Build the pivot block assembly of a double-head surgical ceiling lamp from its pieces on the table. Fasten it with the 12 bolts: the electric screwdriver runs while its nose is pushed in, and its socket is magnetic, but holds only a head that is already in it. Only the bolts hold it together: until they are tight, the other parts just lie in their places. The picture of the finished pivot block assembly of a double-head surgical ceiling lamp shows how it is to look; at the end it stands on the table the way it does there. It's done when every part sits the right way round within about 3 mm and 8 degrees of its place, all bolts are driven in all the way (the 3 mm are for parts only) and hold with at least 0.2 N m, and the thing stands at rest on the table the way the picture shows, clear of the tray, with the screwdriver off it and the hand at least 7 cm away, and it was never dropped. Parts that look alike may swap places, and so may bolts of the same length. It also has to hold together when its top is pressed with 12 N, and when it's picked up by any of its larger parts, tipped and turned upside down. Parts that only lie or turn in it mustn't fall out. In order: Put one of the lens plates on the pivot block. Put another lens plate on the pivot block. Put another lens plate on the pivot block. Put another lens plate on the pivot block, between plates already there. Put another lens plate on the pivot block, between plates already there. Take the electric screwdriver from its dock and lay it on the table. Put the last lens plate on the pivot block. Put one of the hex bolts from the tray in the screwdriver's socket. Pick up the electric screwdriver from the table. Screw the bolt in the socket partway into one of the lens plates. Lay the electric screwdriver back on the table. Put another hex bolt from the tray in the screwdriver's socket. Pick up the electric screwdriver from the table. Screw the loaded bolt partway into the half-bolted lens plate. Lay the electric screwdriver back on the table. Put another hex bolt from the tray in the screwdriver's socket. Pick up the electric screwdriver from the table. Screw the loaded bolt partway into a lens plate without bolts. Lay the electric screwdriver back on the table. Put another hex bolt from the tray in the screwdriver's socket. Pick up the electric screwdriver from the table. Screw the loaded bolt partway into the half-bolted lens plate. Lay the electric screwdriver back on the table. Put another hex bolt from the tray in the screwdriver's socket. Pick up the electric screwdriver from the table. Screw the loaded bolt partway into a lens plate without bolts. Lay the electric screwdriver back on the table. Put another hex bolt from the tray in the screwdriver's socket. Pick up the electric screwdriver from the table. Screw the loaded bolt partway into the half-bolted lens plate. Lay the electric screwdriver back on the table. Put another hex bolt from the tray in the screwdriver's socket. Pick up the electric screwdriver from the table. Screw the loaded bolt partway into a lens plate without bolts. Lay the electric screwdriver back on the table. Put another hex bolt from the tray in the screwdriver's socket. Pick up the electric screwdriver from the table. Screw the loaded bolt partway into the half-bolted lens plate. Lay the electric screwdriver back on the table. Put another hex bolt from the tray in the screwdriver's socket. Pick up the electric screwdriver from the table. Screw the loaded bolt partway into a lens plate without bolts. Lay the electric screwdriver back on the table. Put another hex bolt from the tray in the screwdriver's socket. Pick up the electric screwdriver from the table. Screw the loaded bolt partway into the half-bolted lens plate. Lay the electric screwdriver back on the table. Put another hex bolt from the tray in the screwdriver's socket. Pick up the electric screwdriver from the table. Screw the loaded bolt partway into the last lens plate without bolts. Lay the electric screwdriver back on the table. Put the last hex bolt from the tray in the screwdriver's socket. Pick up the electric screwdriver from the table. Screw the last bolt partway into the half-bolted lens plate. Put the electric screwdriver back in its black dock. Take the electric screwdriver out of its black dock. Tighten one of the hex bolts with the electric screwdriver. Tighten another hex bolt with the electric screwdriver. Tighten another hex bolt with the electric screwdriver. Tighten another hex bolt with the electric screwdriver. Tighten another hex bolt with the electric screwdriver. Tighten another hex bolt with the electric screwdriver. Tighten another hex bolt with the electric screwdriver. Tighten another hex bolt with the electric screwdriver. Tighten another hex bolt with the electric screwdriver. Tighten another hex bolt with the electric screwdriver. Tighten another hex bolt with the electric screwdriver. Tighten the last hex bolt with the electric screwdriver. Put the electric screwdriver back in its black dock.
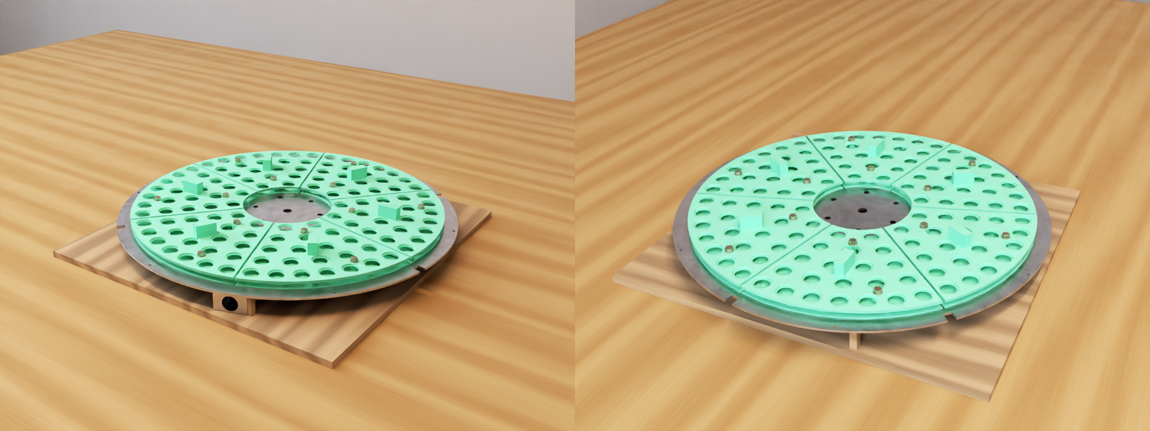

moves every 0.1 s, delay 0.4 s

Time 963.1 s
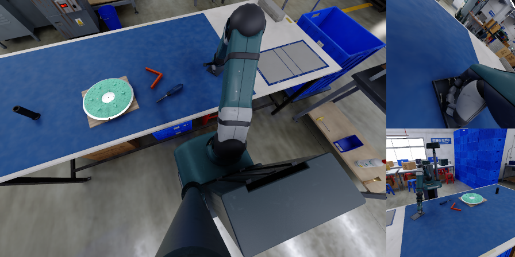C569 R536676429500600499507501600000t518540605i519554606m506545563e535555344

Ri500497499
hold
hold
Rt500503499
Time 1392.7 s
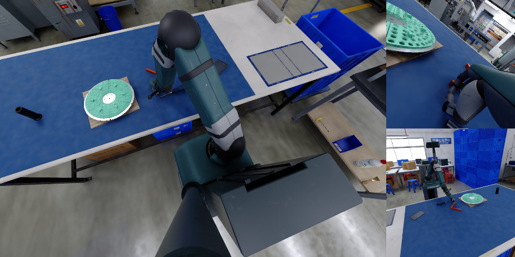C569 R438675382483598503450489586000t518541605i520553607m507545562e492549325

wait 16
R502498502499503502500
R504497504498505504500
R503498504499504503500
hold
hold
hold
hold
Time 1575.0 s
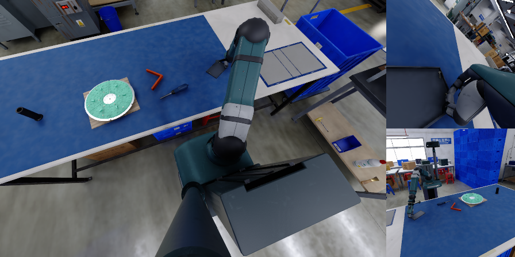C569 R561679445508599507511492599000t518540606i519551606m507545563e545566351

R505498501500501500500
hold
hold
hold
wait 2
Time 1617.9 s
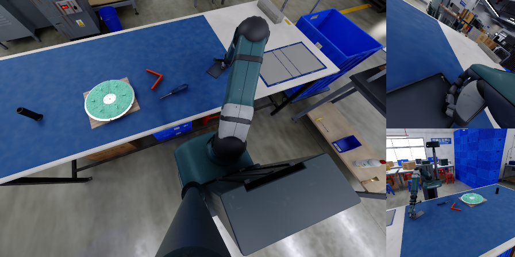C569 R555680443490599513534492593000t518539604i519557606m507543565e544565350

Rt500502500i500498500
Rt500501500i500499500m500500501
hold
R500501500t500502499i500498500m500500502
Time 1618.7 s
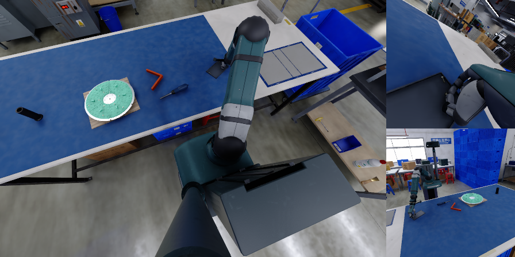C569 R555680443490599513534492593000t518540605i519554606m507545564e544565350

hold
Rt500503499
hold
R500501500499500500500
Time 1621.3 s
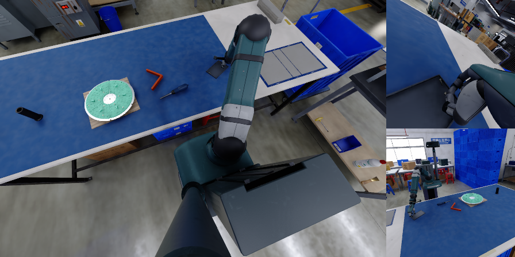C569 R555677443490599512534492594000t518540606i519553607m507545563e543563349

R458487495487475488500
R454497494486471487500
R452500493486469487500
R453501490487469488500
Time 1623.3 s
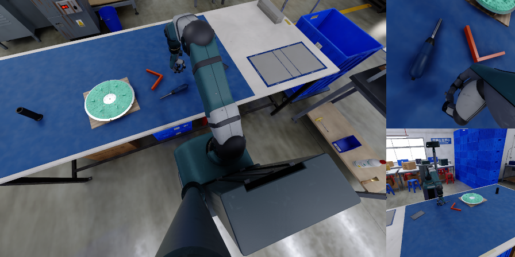C569 R482663416561579506422561484000t518540606i519553607m507545563e502566346

R472500469484465499500
R474500468483466500500
R476499468482466500500
R477499467481467500500
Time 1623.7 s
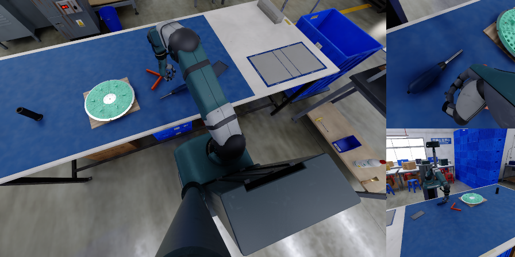C569 R467663404556580521446555437000t518540606i519553607m507545563e492569343

R476499467480468501500
R478499467479469501500
R480499469479471502500
R485507474482476502500
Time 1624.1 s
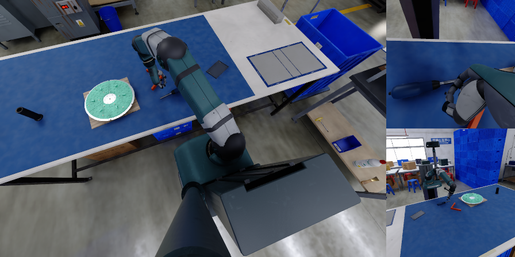C569 R455663390543586527487536407000t518541606i519553607m507545563e483573339

R489516481486482501500
R494525488491490500500
R497529494496495500500
R499525498
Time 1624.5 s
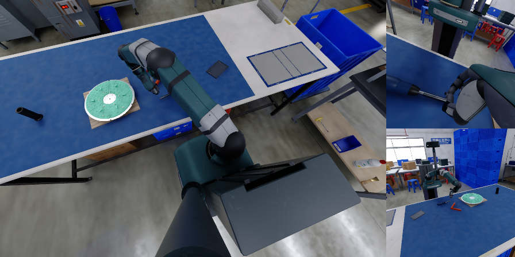C569 R445662376531594517530507405000t518541606i519553607m507545563e475577335

R500518500
R501509500500500500500
R501504500
hold
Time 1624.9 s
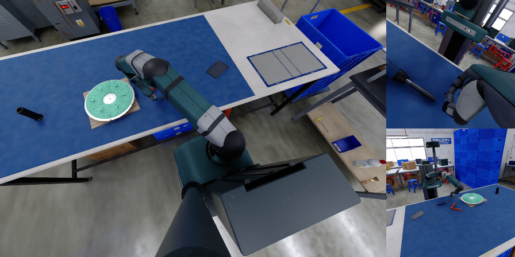C569 R441671370528596509547495412000t518541606i519553607m507545563e470586334

hold
hold
hold
hold
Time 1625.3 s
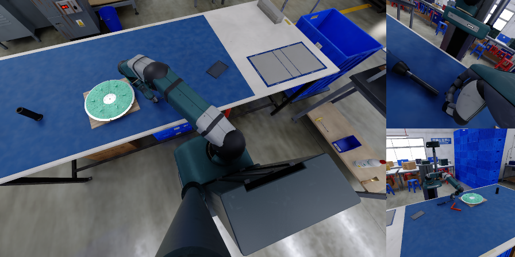C569 R441676369528596508547494412000t518541606i519553607m507545563e469589334

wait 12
R500501502499500500500t501505498i501494496
R501503504497500498500t501506497
R503505505495500497500
R504505504496500498500
R504504503498500499500
R503502502
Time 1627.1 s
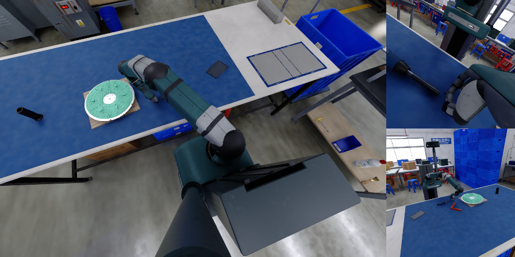C569 R441677370528596508547494412000t518541606i519553607m507545563e469589335

R502501501
R502500500500500500500
R502501501
R502501501
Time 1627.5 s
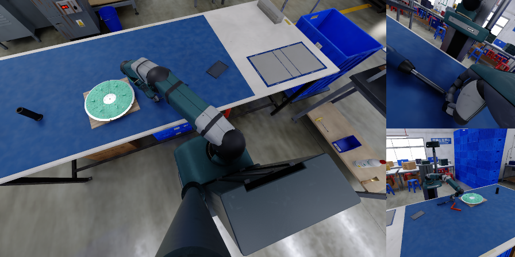C569 R443679372530595503547488412000t518541606i519553607m507545563e469596337

R502501501501500501500
R501500500505501504500
R501499500508501506500
R501498500509501508500
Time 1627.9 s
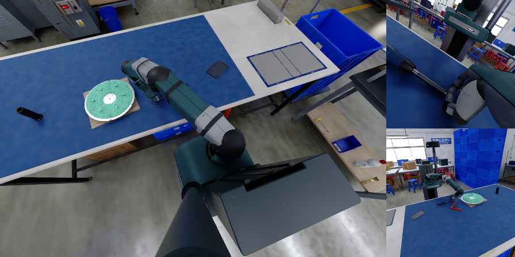C569 R444679372530595503547488412000t518541606i519553607m507545563e470596337

R501498500509501509500
R502498500510501509500
R502499500510502509500
R502499500509501508500
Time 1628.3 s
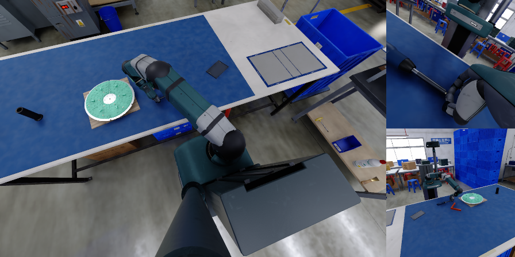C569 R444679372525596510546497411000t518541606i519553607m507545563e471589336

R502499501507501507500
R502499501505500505500
hold
R501500501500500500500
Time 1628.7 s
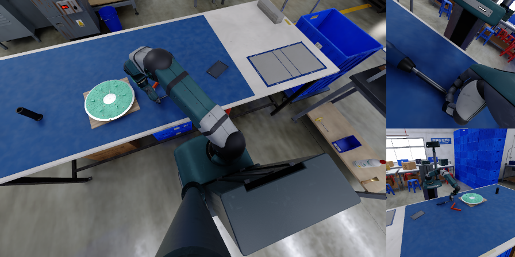C569 R443679372513596523543516411000t518541606i519553607m507545563e474576333

R500500501499500499500
R501500501498500498500
R500500500
R499500500499500499500
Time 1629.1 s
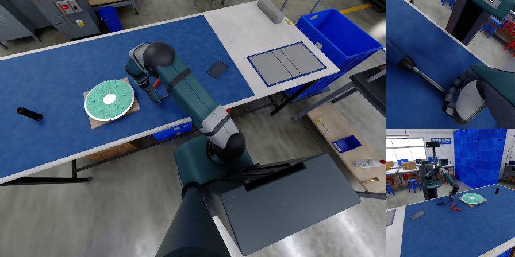C569 R444679373507596529542523412000t518541606i519553607m507545563e476570331

R498500499
R498500498
R497500498
R497500499500500500500
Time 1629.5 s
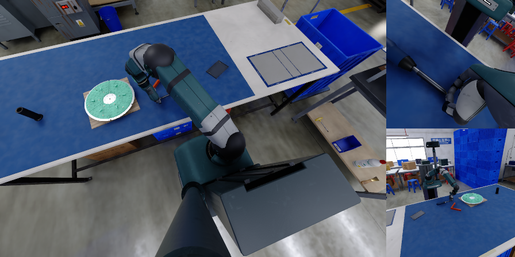C569 R444679373509596527542521412000t518541606i519553607m507545563e476571332

R498500499
Ri501493496
hold
hold
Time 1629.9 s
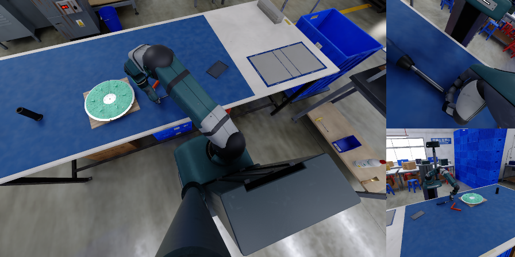C569 R443679372509596527542521412000t518541606i519553607m507545563e475572331

Rt500506497
hold
hold
hold
hold
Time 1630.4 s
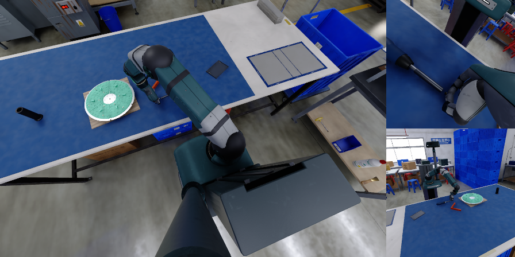C569 R442679372509596527542521412000t518541606i519553607m507545563e475572331

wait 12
R500500500498500498500
R501500500495499495500
R501500501492498493500
R502500501490498491500
R502501501489499491500
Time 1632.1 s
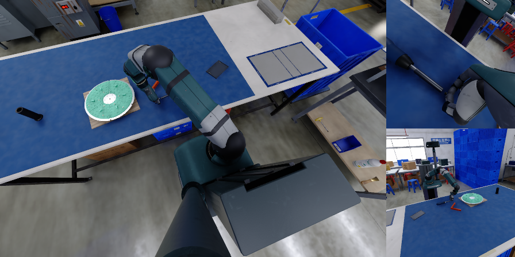C569 R442679372510596527542520412000t518541606i519553607m507545563e475572331

R501501501489499491500
R500501500491499492500
R500501500493499493500
R501500500495500496500
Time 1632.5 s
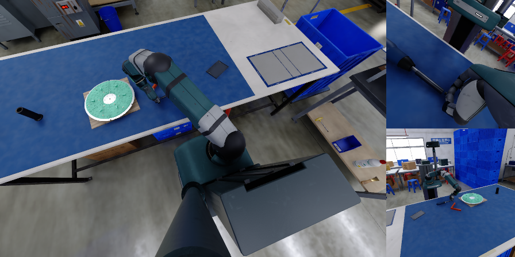C569 R443678372519597515546505411000t518541606i519553607m507545563e472580334

R502500501
R502500501
R502500501
hold
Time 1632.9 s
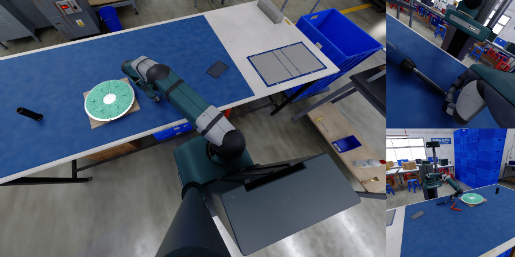C569 R444679372529595503547489412000t518541606i519553607m507545563e470593337

R501501500
R501501500502500502500
R501501500505501504500
R501499500508501506500
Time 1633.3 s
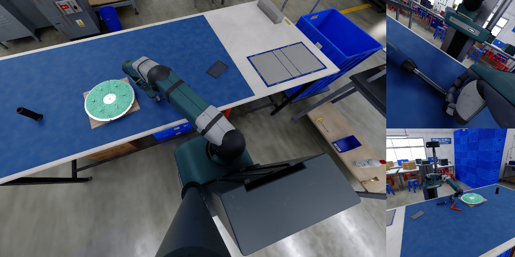C569 R445679372530595502546488412000t518541606i519553607m507545563e470595337

R501498500509501508500
R502498500510501509500
R502499500510502509500
R502499501509502508500
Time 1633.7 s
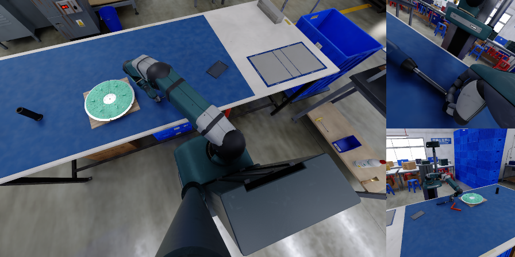C569 R445679372526596507546493411000t518541606i519553607m507545563e471591337

R501499501508501508500
R501499501507500507500
R501499500505500505500t501506497
hold
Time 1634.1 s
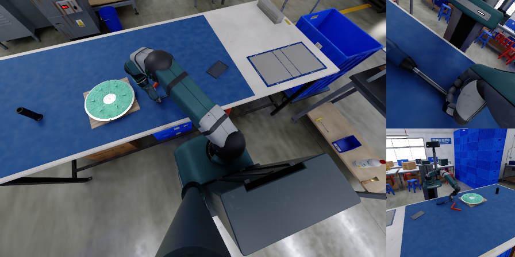C569 R445679372515597520544512411000t518541606i519553607m507545563e474578334

R501499501500500500500
R501499501499500499500
R501500500498500498500
hold
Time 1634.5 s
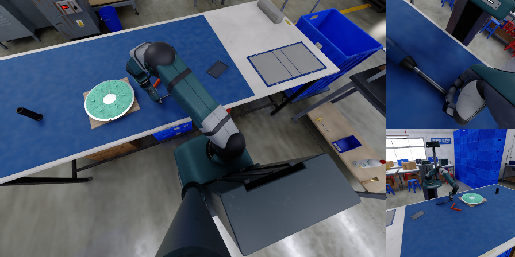C569 R445679373507596528542523412000t518540606i519552607m507545563e476570331

R500500499499500499500
R499500498
R497501498
R497501498
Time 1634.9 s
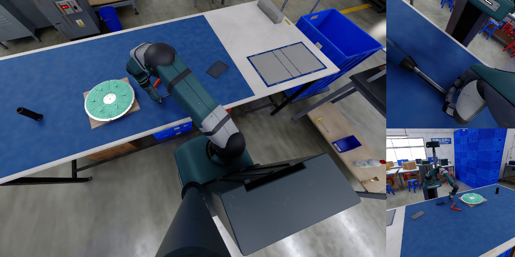C569 R445679373508596527542521412000t518540606i519552607m507545563e476570332

R497500499500500500500i501494496
hold
hold
hold
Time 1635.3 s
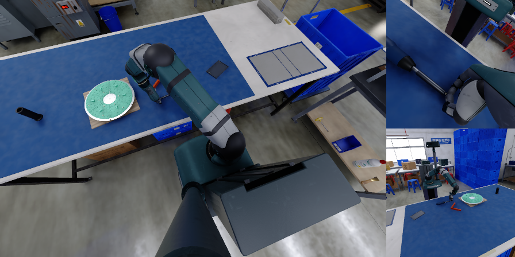C569 R444679372509596527542520412000t518540606i519552607m507545563e476571332

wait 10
Rt501507496
hold
hold
hold
hold
hold
R500500502
R499500507
R499500510
R502500507
R504500501500500501500
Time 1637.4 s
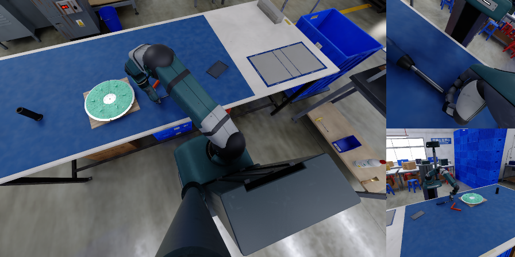C569 R443679372509596527542520412000t518540606i519552607m507545563e475572331

R504500497
R502500496500500500500
R501500496
R500500496
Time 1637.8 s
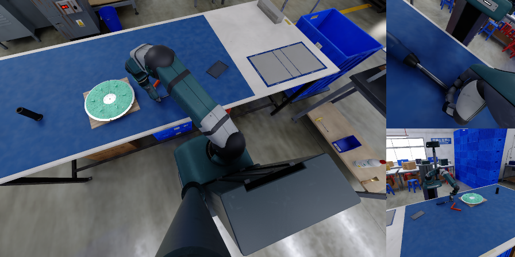C569 R444679375509596526542520411000t518540606i519552607m507545563e476573333

R498499497
R498499496500500500500
R500499494
R502499494500500500500
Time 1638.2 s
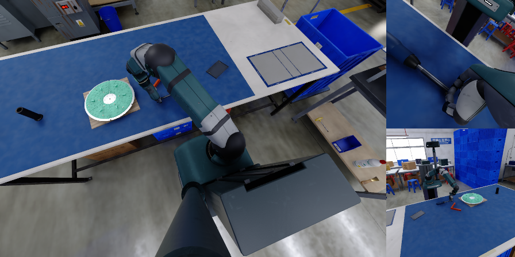C569 R445679374509596526542520412000t518540606i519552607m507545563e476572332

R502500496
R501500499
hold
hold
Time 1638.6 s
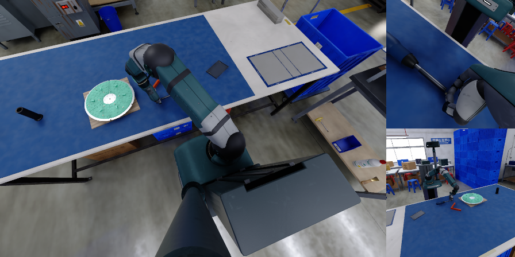C569 R444679372509596527542521412000t518540606i519552607m507545563e476571331

hold
hold
hold
hold
hold
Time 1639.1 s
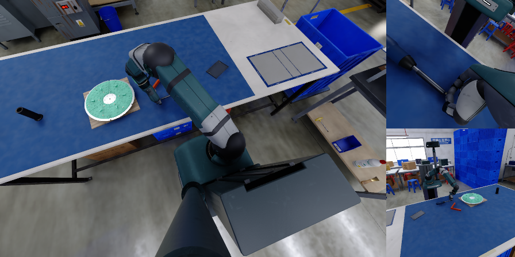C569 R445679371509596527542521412000t518540606i519552607m507545563e476570331

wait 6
Ri501494497
hold
Rt501508496
R502500501502500502500
R503500501503500503500
hold
R502500500
R502501501500500500500
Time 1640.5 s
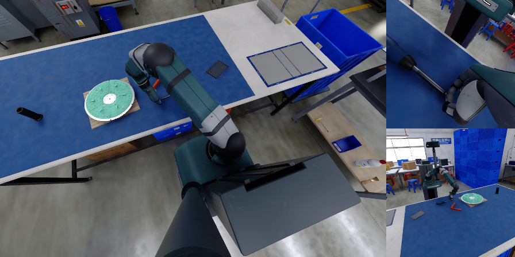C569 R445679371509596527542521412000t518540607i519552607m507545563e476570331

R502501501499500499500
R501501501496500497500
R500501501494499494500
R500500501492499492500
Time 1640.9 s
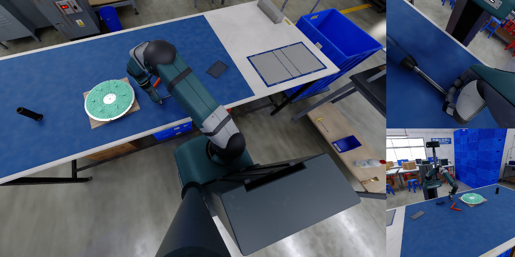C569 R445679371506595529542524412000t518541607i519552608m507545563e477568330

R500500500491499491500
R500501500490499491500
R500501500490499492500
R499501501491499492500
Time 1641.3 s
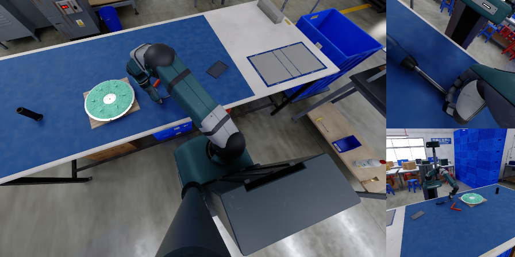C569 R446679371512597523543516411000t518541607i519552608m507545563e476571332

R499500501492499493500
R500501500494499495500
hold
hold
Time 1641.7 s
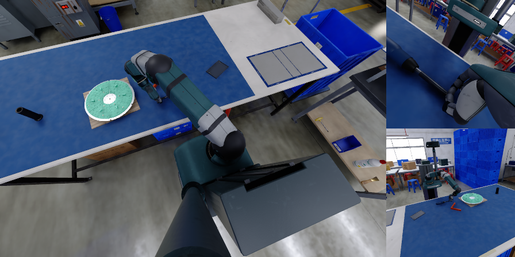C569 R446679371523597509546498411000t518541607i519552608m507545563e473583335

R500500500501500501500
hold
R501500500502500501500
R500500499
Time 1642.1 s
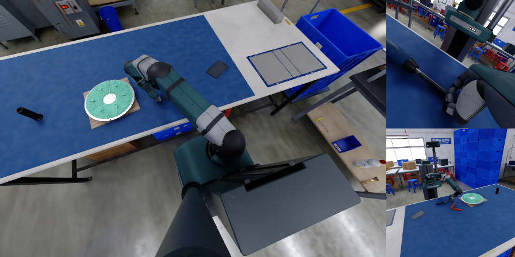C569 R447679371529596503546489412000t518541607i519552608m507545563e471591337

R499500499
R497500499t501508495
R497500498
R497499498
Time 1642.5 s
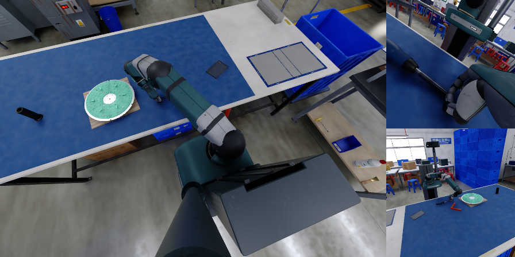C569 R447679371528596505546491412000t518541607i519553608m507545563e471590337

R498499499
R498500500500500500500
R499500500
hold
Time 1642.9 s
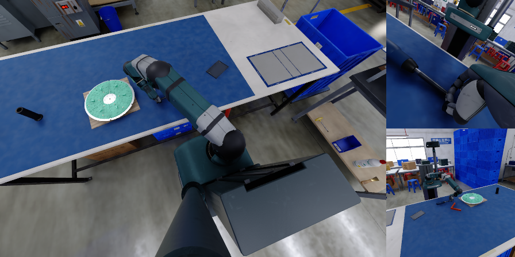C569 R446679370528596505546491412000t519541607i519552608m507545563e471590336

hold
hold
hold
hold
hold
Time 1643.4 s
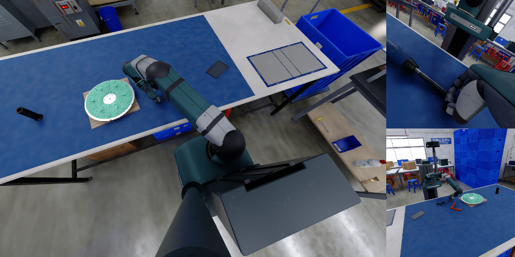C569 R445679370528596505547491412000t519541607i519552608m507545563e470590336

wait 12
Rt500505497i501496498
Rt500501499i500499499
Rt500498500i500502500
Rt500496500i499504500
Rt500494500i499505500
Rt500496500m500499503
Ri500503500m500500506
Rt499500500m500500506
